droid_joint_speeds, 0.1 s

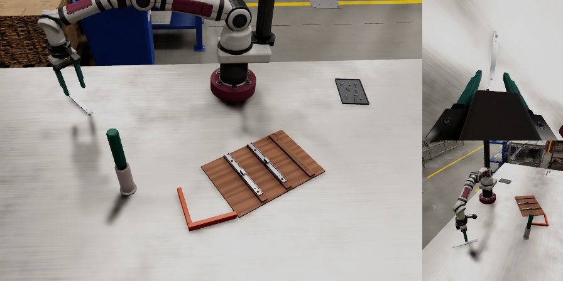R joints 81 67 40 -25 87 31, 89 -555 843, 0 1 -100, -67 74 1, 50. Camera 1082 -115 1591, -70 2 -72, 3 100 0

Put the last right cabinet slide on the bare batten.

[0.01, 0.13, -0.01, 0.06, -0.16, 0.05, 0.38]
